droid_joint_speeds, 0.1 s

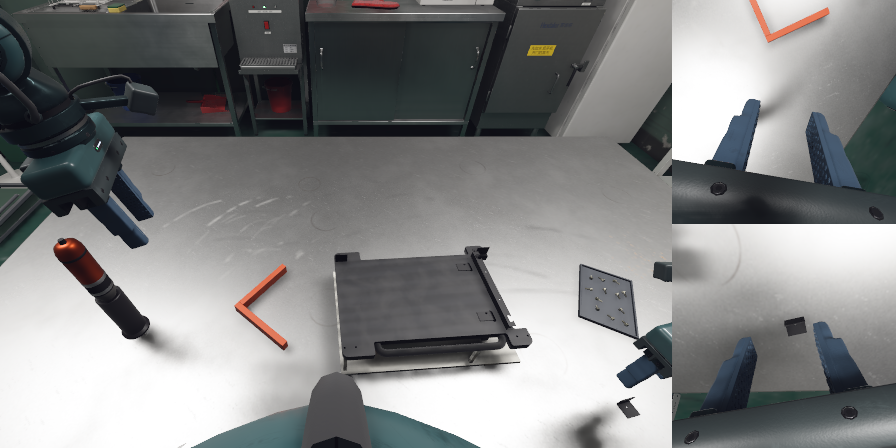R joints 55 96 -80 118 -100 66 12, 298 -449 847, 1 -1 -100, 21 -98 1, 48. L joints 90 65 -73 117 -79 95 -21, 400 247 1049, 5 -17 -99, -96 -26 0, 40. Torso joints 395. Base. Head 0 44. Camera 111 0 1327, 72 0 -69, 0 -100 0

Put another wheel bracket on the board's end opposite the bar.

[-0.14, -0.04, -0.15, -0.08, -0.13, -0.27, 0.02, 0.56, 0.00, 0.01, 0.00, 0.02, 0.00, 0.00, 0.00, 0.64, 0.000, 0.000, 0.000, 0.00, 0.00, 0.00]
